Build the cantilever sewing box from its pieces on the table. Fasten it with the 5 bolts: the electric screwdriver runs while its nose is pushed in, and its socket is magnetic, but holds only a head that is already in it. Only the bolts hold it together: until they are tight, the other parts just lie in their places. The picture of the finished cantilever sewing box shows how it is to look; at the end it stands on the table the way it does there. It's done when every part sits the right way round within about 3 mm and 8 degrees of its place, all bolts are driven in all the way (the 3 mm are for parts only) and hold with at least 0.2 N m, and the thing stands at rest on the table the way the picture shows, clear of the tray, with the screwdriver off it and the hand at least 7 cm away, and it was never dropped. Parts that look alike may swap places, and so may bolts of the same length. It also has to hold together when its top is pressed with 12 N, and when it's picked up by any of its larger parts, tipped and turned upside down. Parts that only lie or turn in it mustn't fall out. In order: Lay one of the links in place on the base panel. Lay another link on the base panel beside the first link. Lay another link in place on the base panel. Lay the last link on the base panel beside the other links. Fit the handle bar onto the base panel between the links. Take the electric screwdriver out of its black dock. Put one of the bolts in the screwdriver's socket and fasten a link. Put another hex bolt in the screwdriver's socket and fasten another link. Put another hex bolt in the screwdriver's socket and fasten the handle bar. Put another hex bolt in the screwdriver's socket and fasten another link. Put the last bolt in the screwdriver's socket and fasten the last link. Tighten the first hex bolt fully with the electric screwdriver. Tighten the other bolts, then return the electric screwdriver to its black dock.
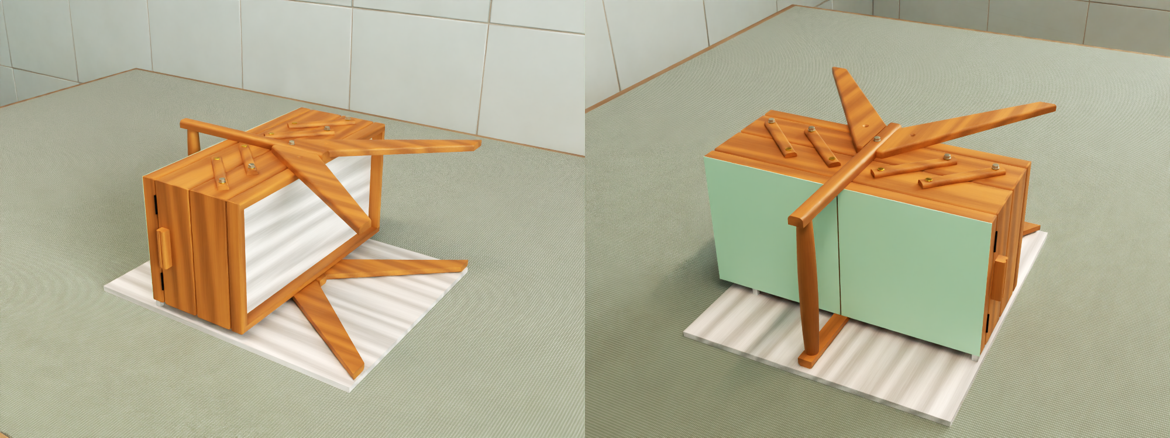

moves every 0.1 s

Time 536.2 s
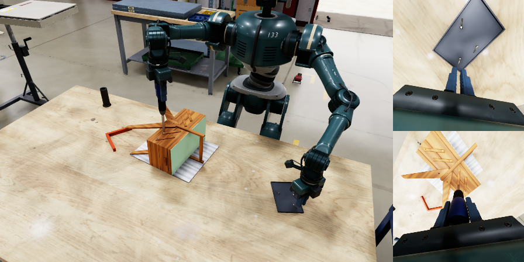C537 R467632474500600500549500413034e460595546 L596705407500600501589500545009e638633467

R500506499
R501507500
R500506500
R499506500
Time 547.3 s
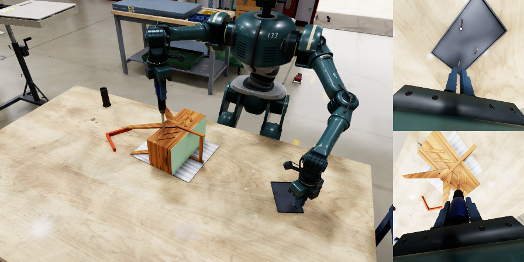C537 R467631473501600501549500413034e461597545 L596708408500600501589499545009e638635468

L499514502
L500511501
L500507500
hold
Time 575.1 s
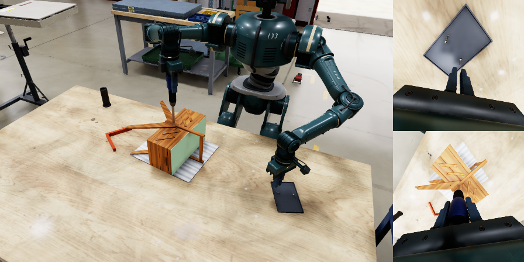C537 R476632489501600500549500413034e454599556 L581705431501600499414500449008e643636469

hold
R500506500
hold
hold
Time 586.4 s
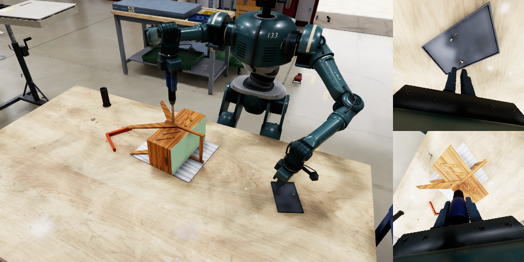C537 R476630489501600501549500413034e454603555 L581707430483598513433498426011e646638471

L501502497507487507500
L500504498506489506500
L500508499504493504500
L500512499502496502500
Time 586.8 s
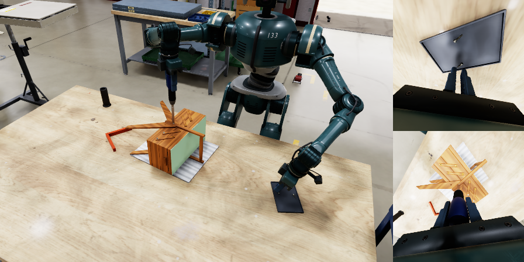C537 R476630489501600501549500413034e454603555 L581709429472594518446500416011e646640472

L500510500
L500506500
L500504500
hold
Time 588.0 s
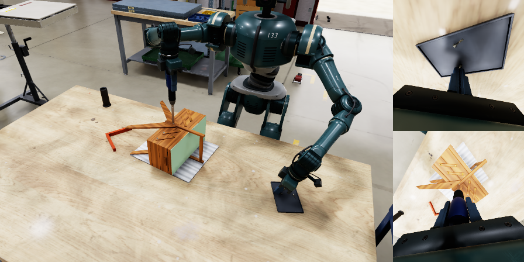C537 R476630489501600501549500413034e454603555 L582712429472594518447500415001e646642473

L508500498
L508501498
hold
L501500500500500500515
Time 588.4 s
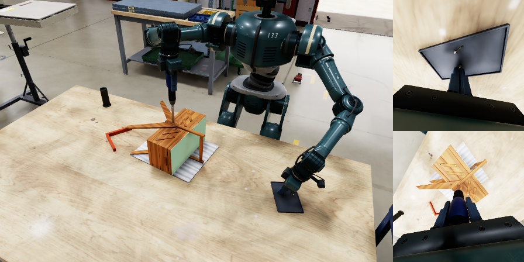C537 R476630489501600501549500413034e454603555 L584712428471594518447500415001e647641473

L500500501500500500508
hold
hold
L500500500499500498500
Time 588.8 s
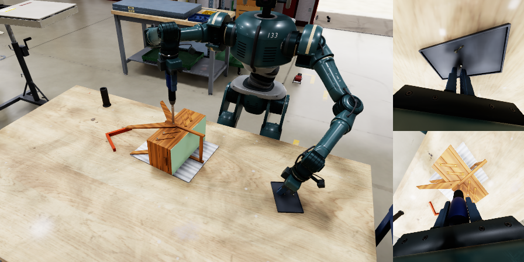C537 R476630489501600501549500413034e454603555 L584712428472594518447500415009e647641473

L500500500496500494500
L499501500493500490500
L499501500492500488500
L499501501492500487500
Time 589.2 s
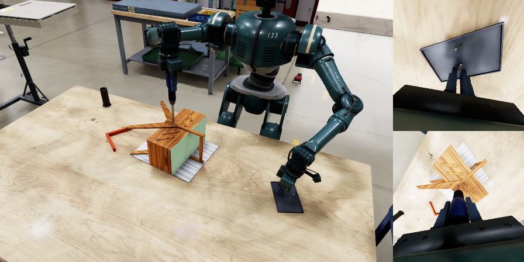C537 R476630489501600501549500413034e454603555 L584713428487599508447500415009e646640472

L499502501492500487500
L498501500493500489500
L499501500496500494500
L500501500499500497500
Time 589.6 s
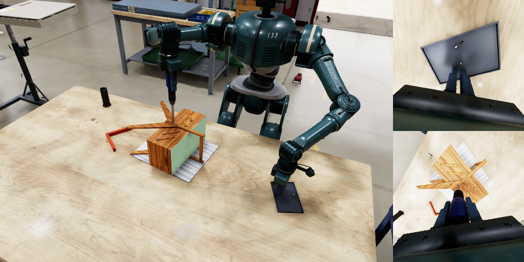C537 R476630489501600501549500413034e454603555 L583713429500600500447500415009e642639470

L500500500
hold
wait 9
L502500499
L503499498
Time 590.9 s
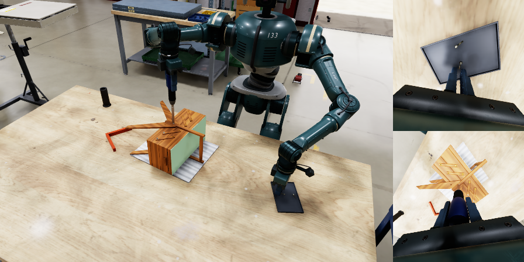C537 R476630489501600501549500413034e454603555 L583713428501600500447501415009e642639470

L504500498
hold
hold
hold
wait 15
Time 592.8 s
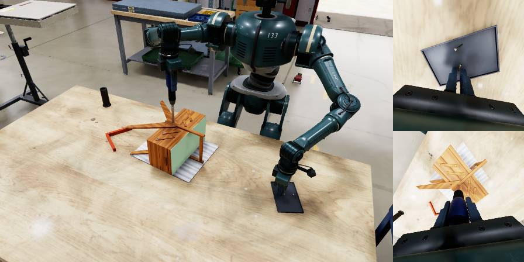C537 R476630489501600501549500413034e454603555 L584713428501600500447501415009e642639470

L500500500500500500491
hold
hold
hold
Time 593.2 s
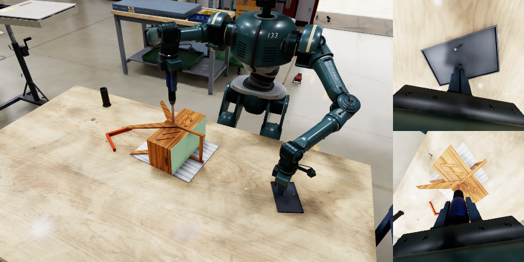C537 R476630489501600501549500413034e454603555 L584713428501600500447501415001e642639470

R500495500 L500496500
R501487500e501487501 L500486500499501500500
R506480499e503478499 L499476499498503501500
R519479495e507475494 L496472498495507503500
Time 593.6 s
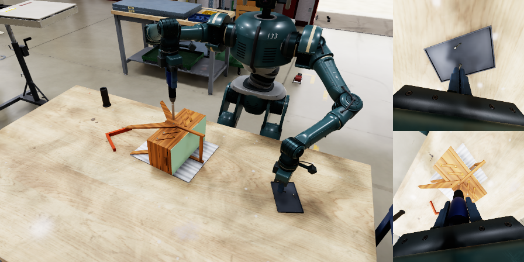C537 R477625489501600501549500413034e455598554 L584708428500600498445499416001e645637470

R533484492e511473489 L493473497492511505500
R542493491e513473487 L492477497490513506500
R546498490e516473486 L492479497490513506500
R547500490e518479483 L492480497490513506500
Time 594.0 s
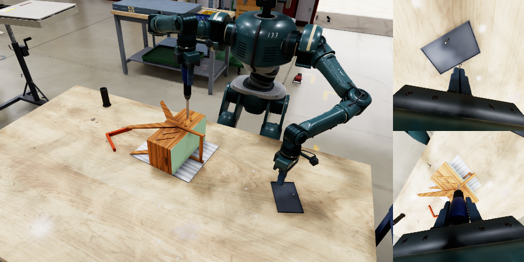C537 R494621485500600501549501413034e461586548 L581697426491598485432483429001e651633470

R546499489 L492481496489514506500
R547499488 L491481496489514506500
R547500488 L490481498490513506500
R546501488 L490480498490513506500
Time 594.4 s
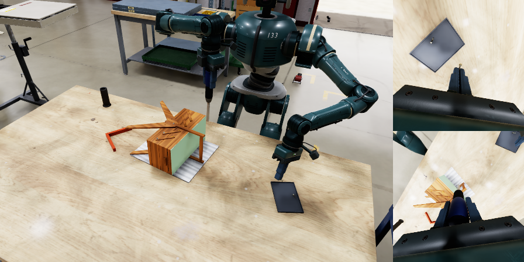C537 R515622480500600501549501413034e471583538 L577688425478594473421466449001e657630472

R545501488 L490480498489514506500
R545502489e528495479 L489480500489514506500
R545503491 L490481502490513506500
R543501492 L491483502490513506500
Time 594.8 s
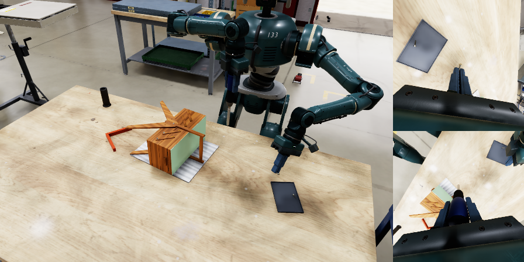C537 R535623475500600501549501413034e484581527 L572679425463586464416453473001e661628473

R537500493 L491484503490514506500
R526500495 L490484504489514506500
R515500497 L489484506489514506500
L489484506490513506500
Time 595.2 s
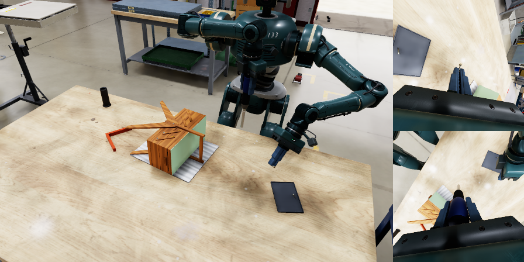C537 R547624472501600501549501413034e493581523 L568672426448575461418443500001e666627476

R501499500 L489485505490513506500
L489486507489514506500
L490488508489514506500
L491489509490513506500
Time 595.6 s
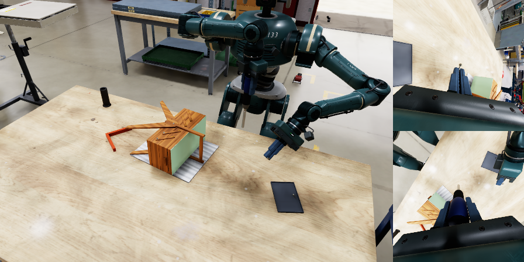C537 R548624472501600501549500413034e493581522 L563666429433564462426438526001e669626477

L492491510490513506500
L492491511490514506500
L492491511490514506500
L493493511489513506500e505494501
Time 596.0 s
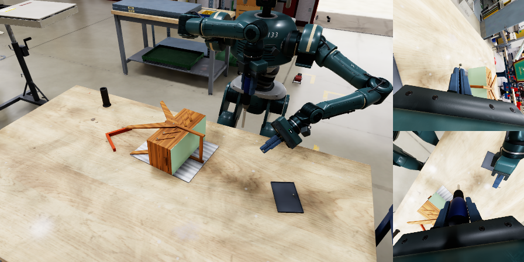C537 R547624472501600501549500413034e493581522 L559662434421552468440438550001e672626479

L493495513489514506500
L493496514490514506500
L494497514490514505500
L495499514489514505500
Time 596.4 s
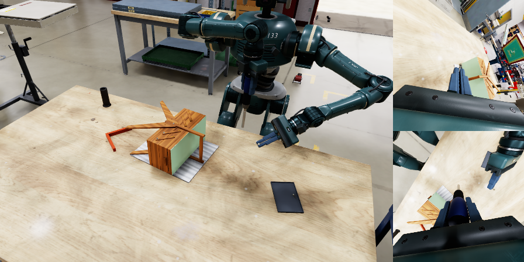C537 R547624472501600501549500413034e493581523 L556660439411540479457443570001e673624480

L494501514489514506500
L494502515489514506500
L496502517489514506500
L498503518489514506500
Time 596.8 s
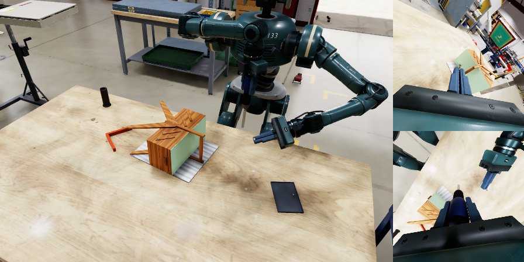C537 R547624472501600501549500413034e493581523 L554661446405530493479453586001e673635483

L498504518489514507500
L498505517489514507500
L499507518489514506500
L500509518489513505500
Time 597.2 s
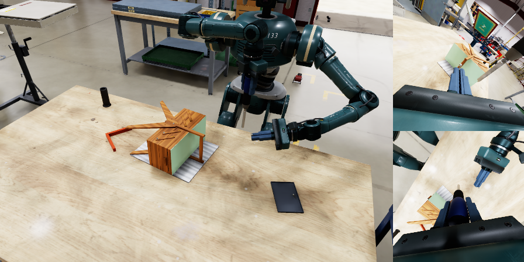C537 R547624472501600501549500413034e493581523 L553663454403520509502467594001e671645488

L501511519489513506500
L503512519489514506500
L503513519490514506500
L503514520490514505500
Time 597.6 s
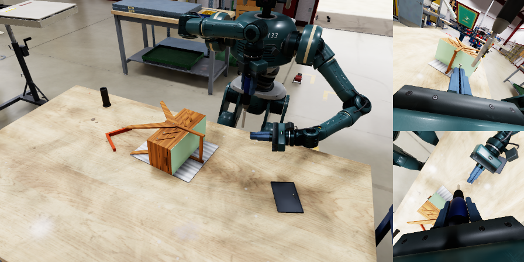C537 R547624472501600501549500413034e493581523 L554668462405515527524484596001e667652491

L501513520489513505500
L496512520490512505500
L490509519493510504500
L486504514496506502500
